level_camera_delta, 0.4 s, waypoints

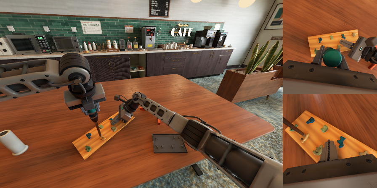R -160 422 402, -72 69 -12, -18 -1 98, 2. L -203 261 315, -20 91 35, 86 -1 50, 33. Base. Head -10 31. Camera 445, 0 51 86, 100 0 0

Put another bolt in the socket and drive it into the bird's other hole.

R502514500500500497502 L498500500501499500490 B500500500 E498500
